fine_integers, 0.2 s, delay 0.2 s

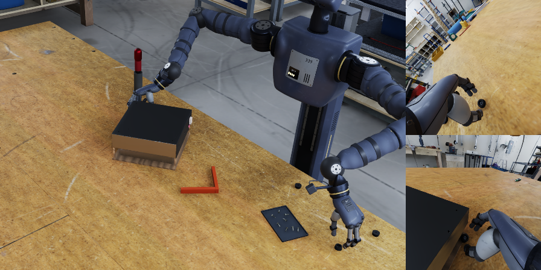R 515 -484 45, 43 25 -87, 58 -82 6, 40, tips 15 19 124, 24 74 126, 6 74 125, -10 40 66, -21 39 60. L 553 475 43, 0 0 -100, -25 -97 0, 40, tips 15 -19 125, 23 -75 125, 6 -74 125, -10 -40 66, -21 -39 60. Base. Camera 1741 876 1152, -64 -53 -55, -67 74 6
51513,-48425,4543,-27946,-9117,-7686,4019,1526,1918,12414,2361,7428,12563,647,7446,12541,-980,4036,6609,-2098,3871,5980,55345,47543,4286,-31138,3962,16,3992,1512,-1945,12458,2349,-7458,12525,627,-7414,12540,-982,-4007,6590,-2132,-3883,5973,0,0,0

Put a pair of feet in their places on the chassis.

52080,-48169,3668,-27952,-9101,-7665,4039,1501,1966,12415,2357,7384,12560,642,7402,12536,-987,4043,6576,-2066,3870,6005,55286,47574,3107,-31138,3963,16,4005,1541,-1968,12464,2348,-7474,12528,625,-7429,12544,-985,-4009,6602,-2119,-3913,5996,7,0,-2
